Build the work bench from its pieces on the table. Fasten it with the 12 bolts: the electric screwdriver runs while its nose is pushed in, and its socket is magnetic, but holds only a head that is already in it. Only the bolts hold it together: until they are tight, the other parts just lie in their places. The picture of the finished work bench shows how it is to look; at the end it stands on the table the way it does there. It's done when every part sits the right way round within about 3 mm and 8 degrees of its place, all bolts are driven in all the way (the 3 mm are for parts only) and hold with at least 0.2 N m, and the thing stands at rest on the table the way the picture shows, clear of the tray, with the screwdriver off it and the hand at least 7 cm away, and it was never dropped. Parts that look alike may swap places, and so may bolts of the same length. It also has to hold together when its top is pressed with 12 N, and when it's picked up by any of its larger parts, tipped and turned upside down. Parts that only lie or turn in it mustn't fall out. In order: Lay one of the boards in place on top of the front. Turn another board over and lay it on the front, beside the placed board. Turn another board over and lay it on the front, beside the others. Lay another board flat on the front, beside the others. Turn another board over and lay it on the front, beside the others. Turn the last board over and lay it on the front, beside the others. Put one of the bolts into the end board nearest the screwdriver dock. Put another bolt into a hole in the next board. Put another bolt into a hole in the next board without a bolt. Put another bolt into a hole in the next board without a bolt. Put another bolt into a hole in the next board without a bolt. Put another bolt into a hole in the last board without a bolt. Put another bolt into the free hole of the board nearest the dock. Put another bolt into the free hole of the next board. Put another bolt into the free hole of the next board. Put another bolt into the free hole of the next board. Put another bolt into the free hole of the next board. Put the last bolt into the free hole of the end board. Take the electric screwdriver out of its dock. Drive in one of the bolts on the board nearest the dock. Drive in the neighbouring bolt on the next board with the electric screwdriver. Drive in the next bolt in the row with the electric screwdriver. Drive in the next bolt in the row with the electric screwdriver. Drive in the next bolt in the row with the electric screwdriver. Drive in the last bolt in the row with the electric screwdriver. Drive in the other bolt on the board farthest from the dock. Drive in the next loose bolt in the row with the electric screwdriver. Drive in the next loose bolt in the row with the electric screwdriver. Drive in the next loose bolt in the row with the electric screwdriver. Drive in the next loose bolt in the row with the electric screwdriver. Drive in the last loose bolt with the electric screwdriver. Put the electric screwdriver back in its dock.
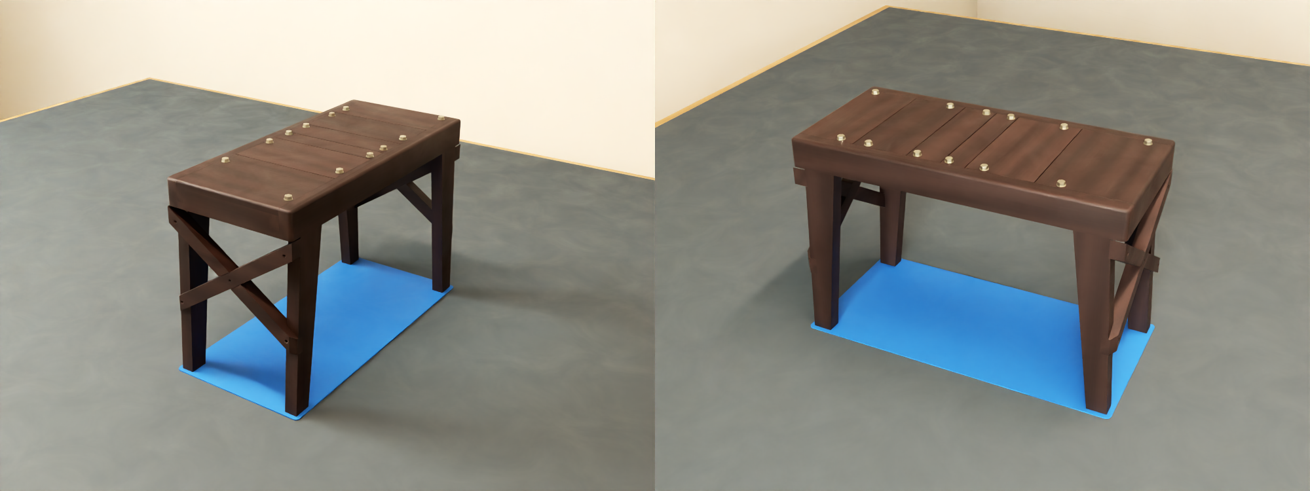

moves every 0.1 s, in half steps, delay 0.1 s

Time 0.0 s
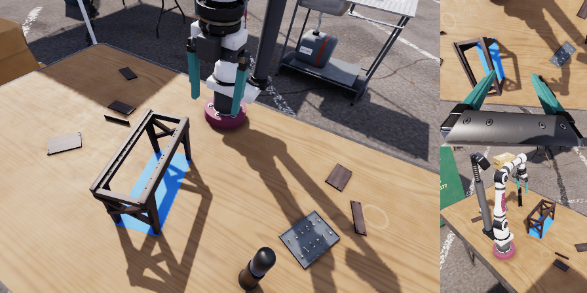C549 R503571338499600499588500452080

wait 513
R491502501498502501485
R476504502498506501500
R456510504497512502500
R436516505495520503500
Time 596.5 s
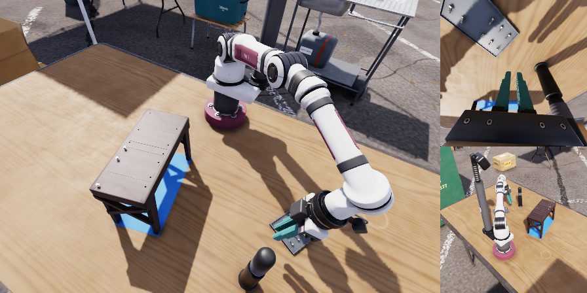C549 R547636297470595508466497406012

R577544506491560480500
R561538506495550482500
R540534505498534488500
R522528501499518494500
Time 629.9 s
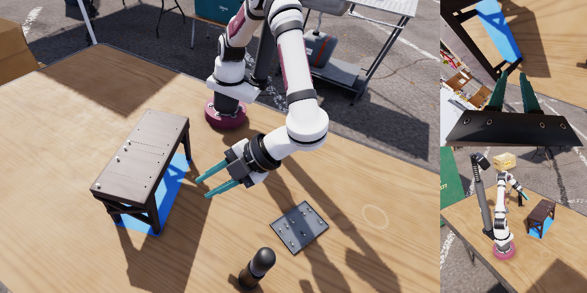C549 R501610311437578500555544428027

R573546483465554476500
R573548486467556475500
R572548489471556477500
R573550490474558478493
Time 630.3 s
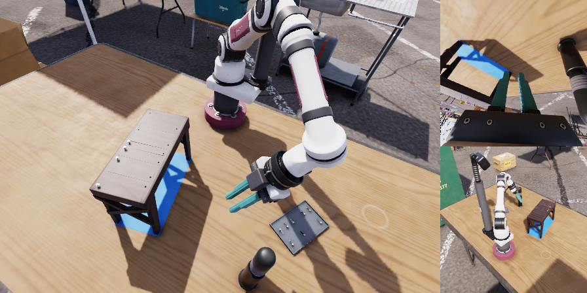C549 R517620307451587502523515404019

R574548492476558479493
R573546495479558480500
R570546497482558480500
R573550502485560481500
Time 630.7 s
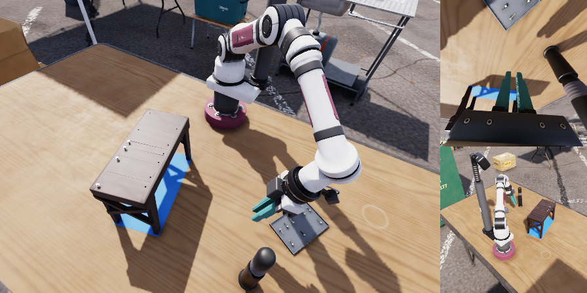C549 R533630306466594505479498402012

R575550506487564482500
R577548506490566483500
R573544507493564483500
R564538507496562484500
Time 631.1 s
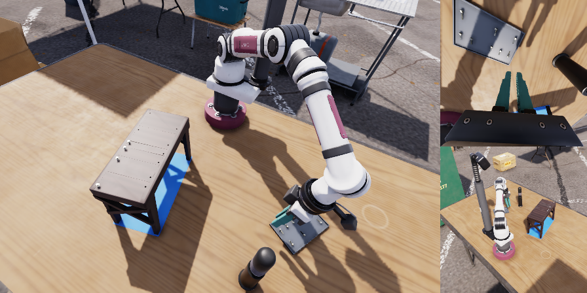C549 R551641307483598511431496428012

R550534506498552488500
R533532506499536491500
R518528503499520494500
R507520500498508497500
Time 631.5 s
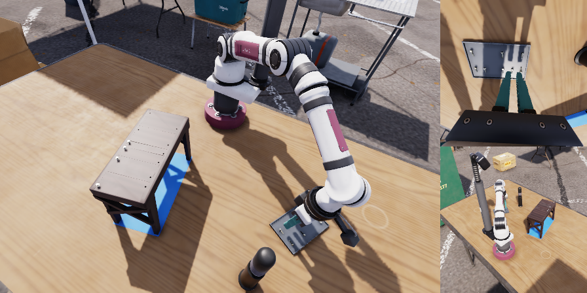C549 R559647308492599513413500450012

R503512501
hold
hold
hold
hold
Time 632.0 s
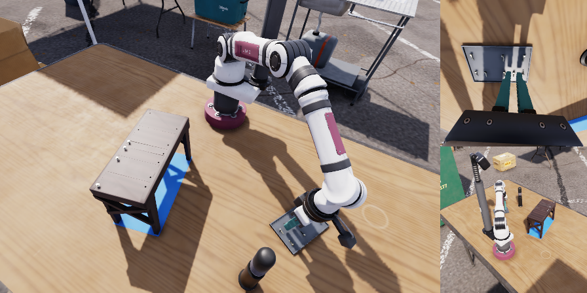C549 R560649308494599513412501452012

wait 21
R500502500
R500506500
R500508500500498500500
R500512500
R500514500500498500500
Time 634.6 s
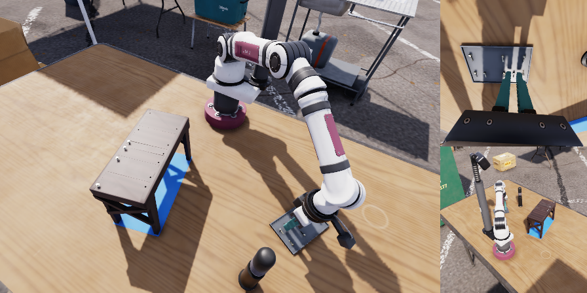C549 R560651308493599513413501451012

R500512500
R500508500
R500506500
R500506500
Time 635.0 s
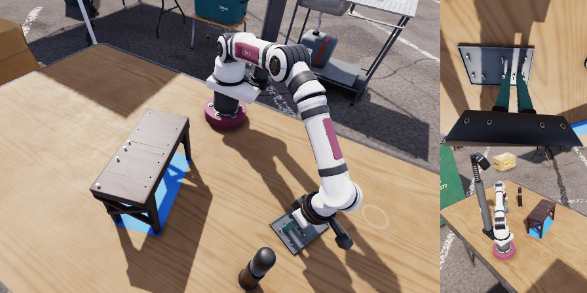C549 R560653308493599513413501450012

hold
hold
R500500500500500500496
hold
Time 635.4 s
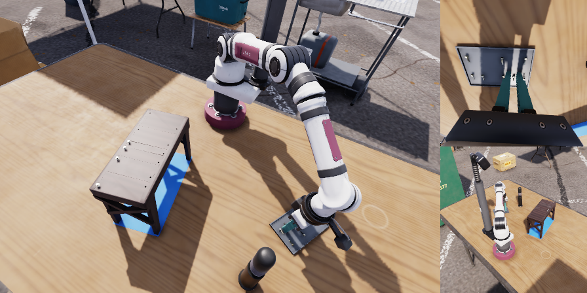C549 R560654308493599513413501450012

R500500500500500500497
hold
hold
R500500500500500500497
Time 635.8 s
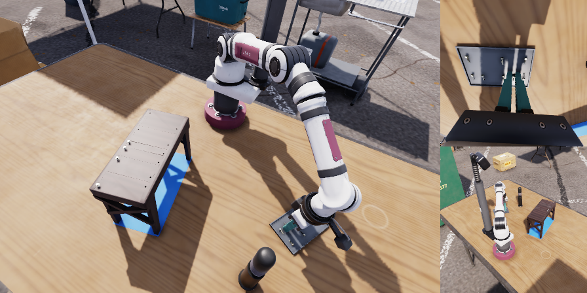C549 R560654308493599513413501450006

hold
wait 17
R497494499500498500500
R495484499500494500500
R480466498499482503500
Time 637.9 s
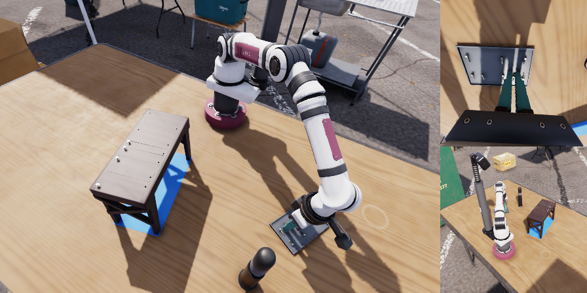C549 R559653308493599513414501449006

R466450497500468507500
R448442493502452511500
R432438493503440514500
R423440498505434518500
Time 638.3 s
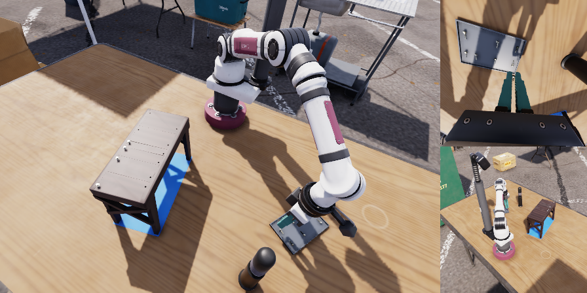C549 R548640307483598508437496423006

R419442503509434520500
R415442505514434520500
R414442508516436521500
R415444512520438523500
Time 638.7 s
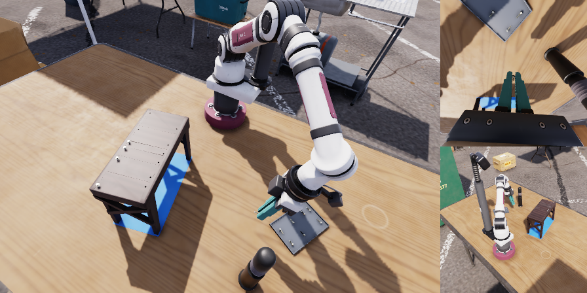C549 R531628308467595503482497402006

R416446514523438524500
R419448516526440525500
R421452520530442524500
R421456522532442523500
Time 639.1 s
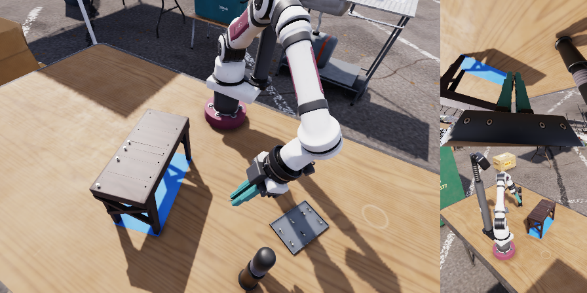C549 R515618311453588501522513403006

R422458524535444524500
R425460527537448525500
R429462529541450523500
R430462531543450524500
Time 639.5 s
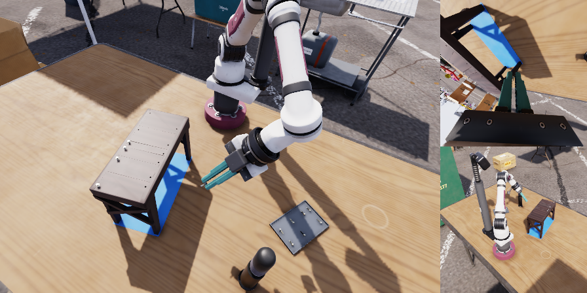C549 R499609316439579500554541427006

R431464533546452524500
R433466536550454522500
R433466541554454522500
R441470541554456522500
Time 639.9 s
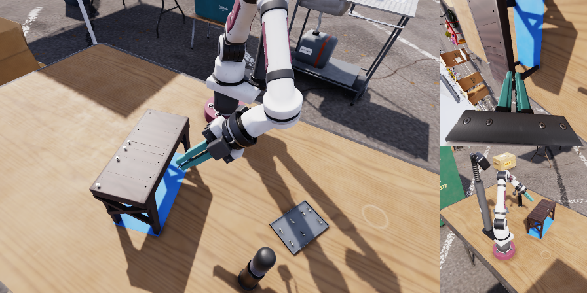C549 R484601324427569501565569469006

R445474541554458522500
R448476539557462518500
R451478540558464517500
R453482543558466517500
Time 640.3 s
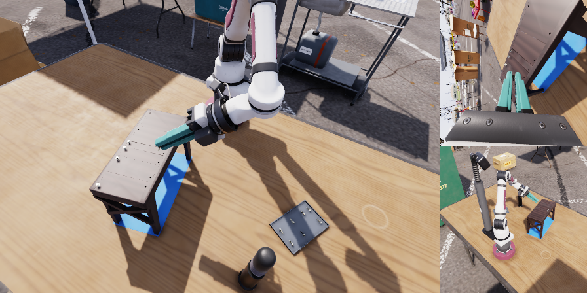C549 R470595334417556503554580527006

R456484544558468517500
R459488542560470516500
R463492540561472514500
R466496538563474513500
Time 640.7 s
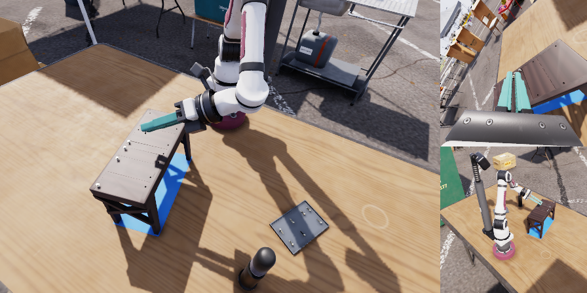C549 R463593342411545504537566566006

R471500537563474513500
R473510537563476510500
R474518536562478508500
R480524530557482507500
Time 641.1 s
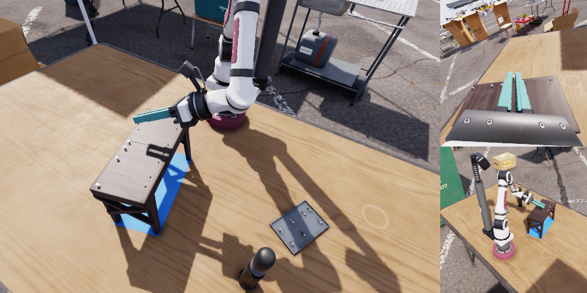C549 R455595351406535506514523596006

R487528521546486504500
R492530514529490502500
R497530506513496502500
R498522501
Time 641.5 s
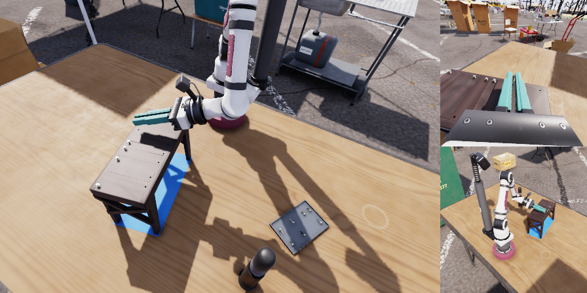C549 R453601354405530506506500600006

R500514500
hold
R500502500
hold
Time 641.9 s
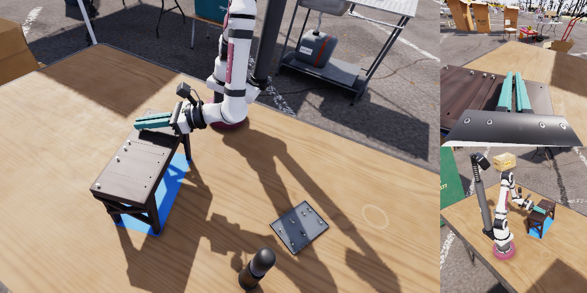C549 R453603354405531506507500600006

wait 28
R502502499499500498500
R502504499497500499500
R501504497
R499504498
R497504499
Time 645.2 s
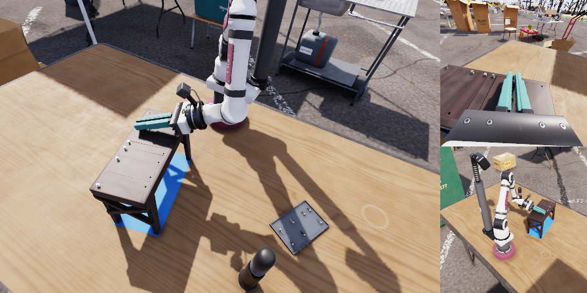C549 R453604353405531506507501600006

R498504501
R498504501
hold
R498504501
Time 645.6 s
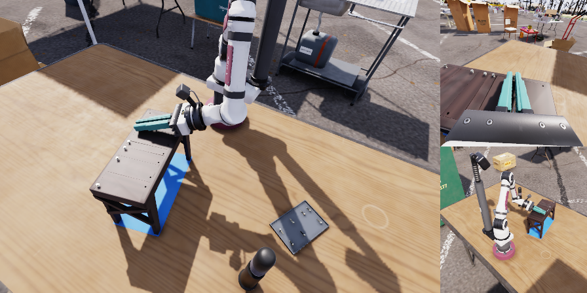C549 R453605354405531506507501600006

hold
R501502502
hold
hold
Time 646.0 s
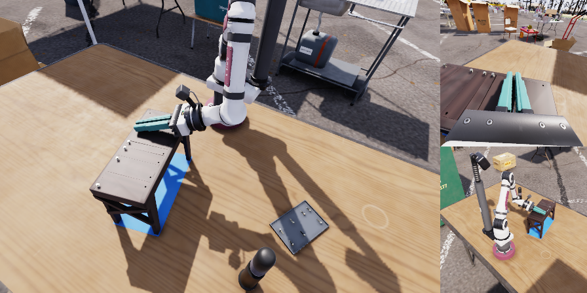C549 R453605354405531506507501600006

hold
hold
hold
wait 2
R500504500
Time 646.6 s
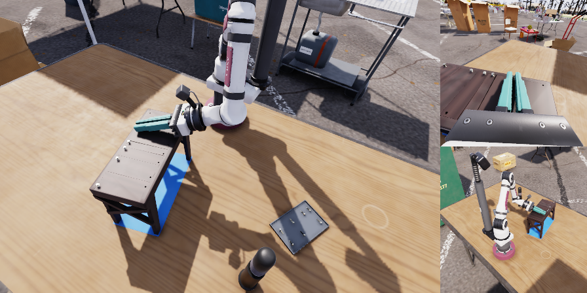C549 R453605354405531506507501600006

hold
R500504500
R500504500500500500514
R500502500500500500504
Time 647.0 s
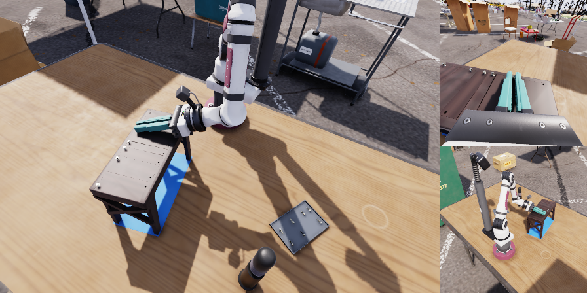C549 R453606354405531506507501600006

hold
hold
hold
hold
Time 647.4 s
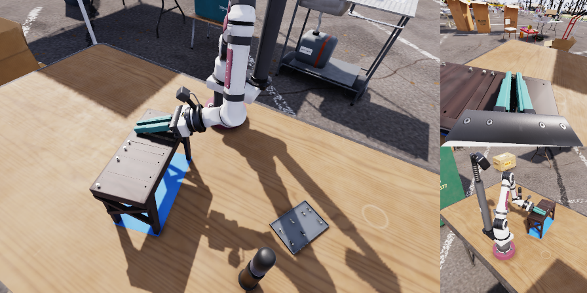C549 R453606354405531506507501600010

hold
hold
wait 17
R502498499
R505492497497500499500
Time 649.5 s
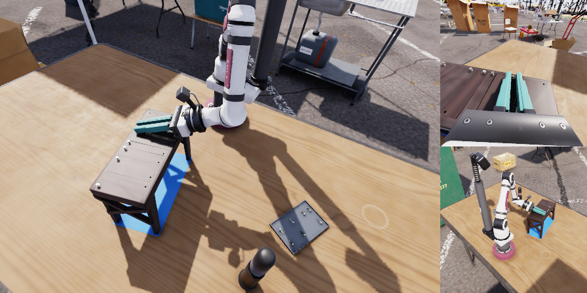C549 R453606354405531506507501600010

R509482495493502500505
R512470493480506498500
R515462487464510498500
R518460478450516497500
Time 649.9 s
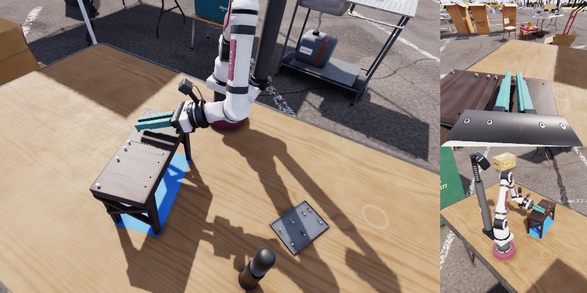C549 R456600352406533505511517598015

R519464473441520494497
R523474471442520492500
R525482467442522492500
R530488464441524490500
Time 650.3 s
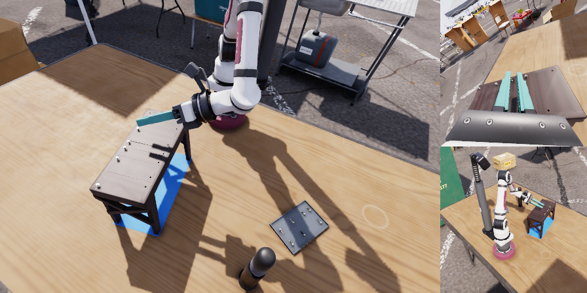C549 R461594345409541504528556578012

R534494462440526488500
R537502460439528486500
R540508461441530485500
R544514461443532484500
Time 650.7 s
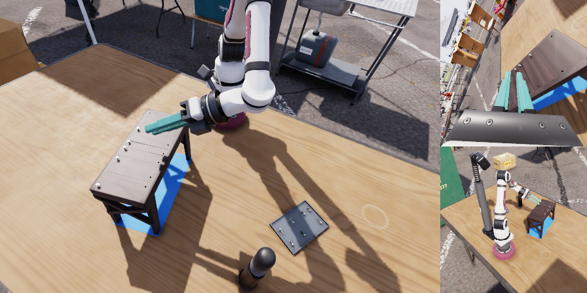C549 R469594337414551502548579538012

R547518461444532483500
R549524460446534482500
R555528459446538482500
R559530462448540481500
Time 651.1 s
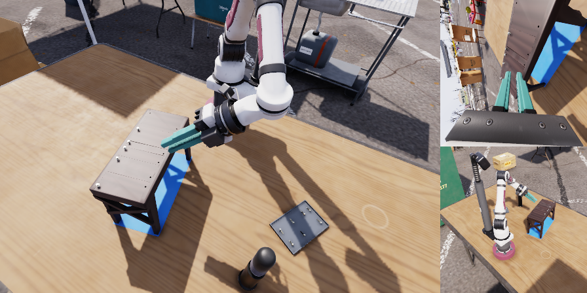C549 R479598329420560501560580496012

R561534465450540480500
R559534466454538480500
R560536468456540479500
R564540468458544478500
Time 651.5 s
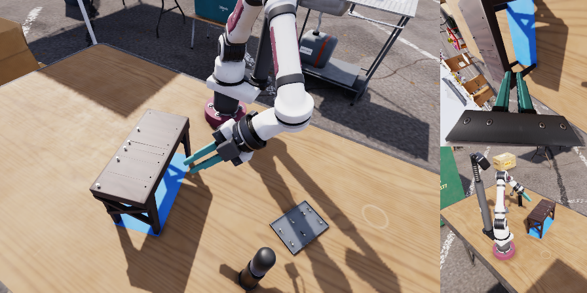C549 R492605322429571501561561450012

R570542469459548477500
R574544472462550478500
R576546472464552477500
R580548475464554477500
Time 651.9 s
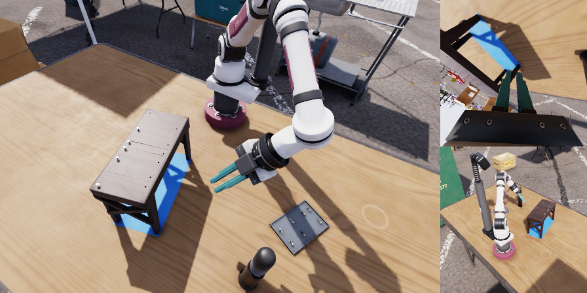C549 R510615314444582502538529412012

R582550478466554478500
R582550483471556477500
R583550487474560478500
R582552490476560479500
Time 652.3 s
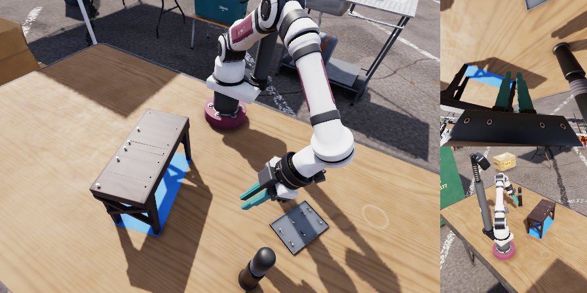C549 R526624310456590504504506400012

R584552493481560479500
R584550498484562479500
R584550502486562480500
R579546505489560481500
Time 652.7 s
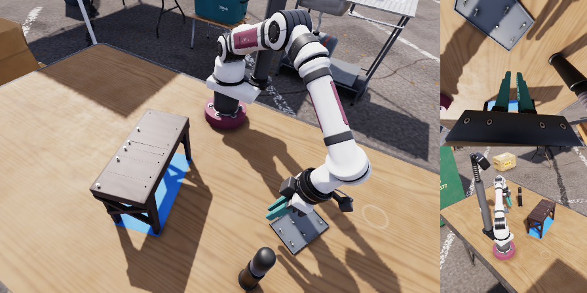C549 R546636309474596509452495412012

R575544506493560483500
R569540509494560485500
R558536508497554486500
R543532507498540489500
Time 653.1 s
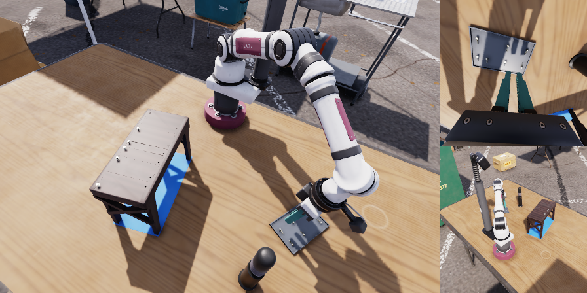C549 R560644310488599512422497438012

R526528506499524494500
R513522502
R503514501
hold
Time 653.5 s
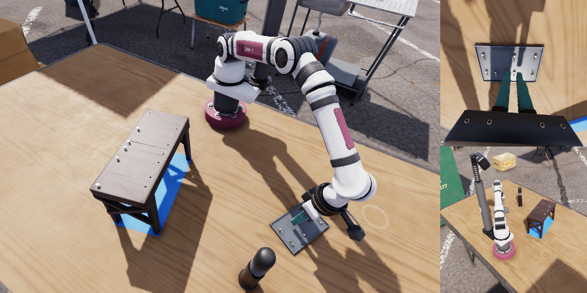C549 R565649311493599513413500451012

hold
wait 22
R500502500
R500508500
R500512500
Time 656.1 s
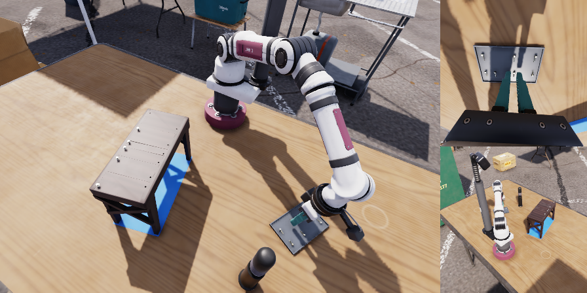C549 R565650311493599513413500451012

R498514501500498500500
R498514501
R498512501
R498510501
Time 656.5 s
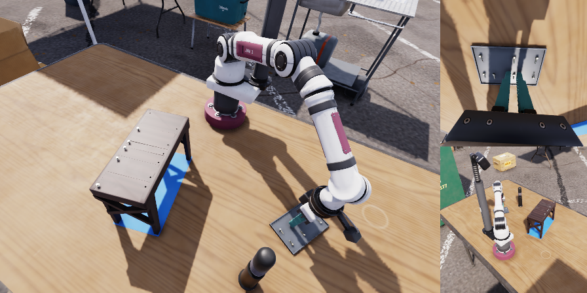C549 R565652311493599513413500450012

R500508500
R499504498
hold
R500502500
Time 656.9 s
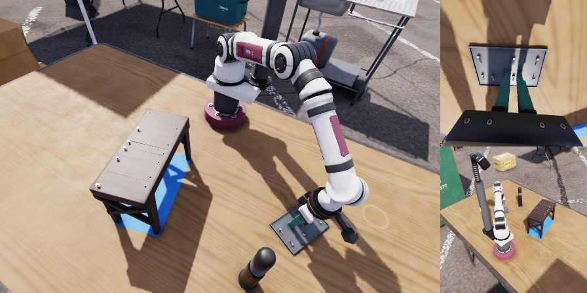C549 R564654311493599513413501450012

R500502500500500500495
hold
hold
R500502500500500500497
hold
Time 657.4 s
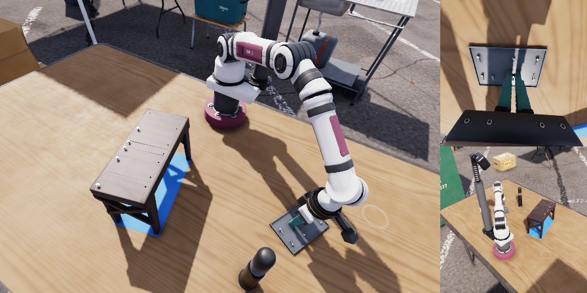C549 R565654311493599513413501450006

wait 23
R500498500
R497492499500498500500
R487482498501488502500
R467472496503474505500
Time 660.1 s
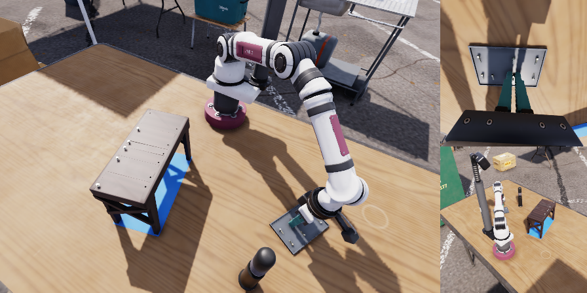C549 R564653311493599513414501448006

R444464495503460510500
R426458496504446511500
R412454500508436514500
R405450504512434516500
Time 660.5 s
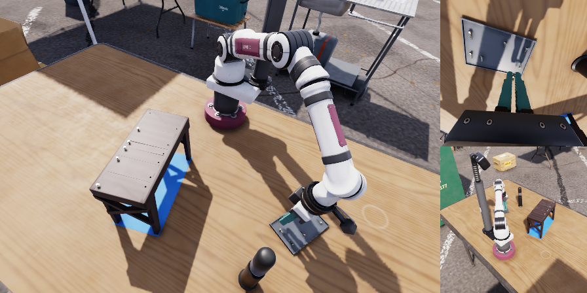C549 R553646310484598511432498427006

R401446508514436517500
R401442513517438518500
R406442517522440518500
R411442521522444518500
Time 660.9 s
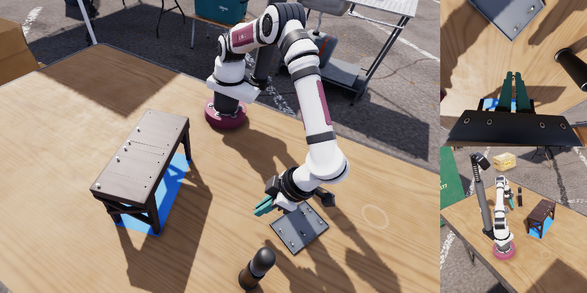C549 R532634312469595509474500403006

R414444524524446518500
R414442526529444518500
R412442532532442519500
R412440536534442520500
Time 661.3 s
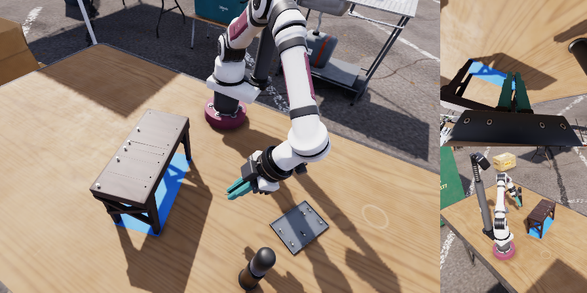C549 R513622317455589508516517403006

R417440541539444519500
R420444541541446520500
R425446545543448519500
R428450548545450518500
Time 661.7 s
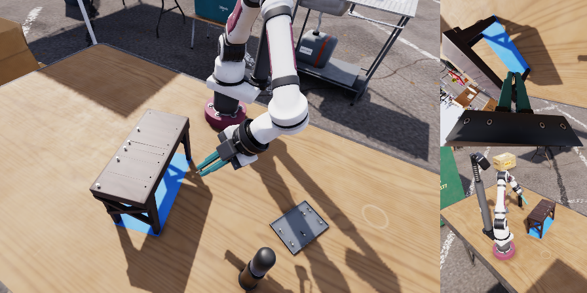C549 R493608327439578508553548431006

R434456549547452517500
R437458555549454518500
R443458553551456517500
R449460552553458516500
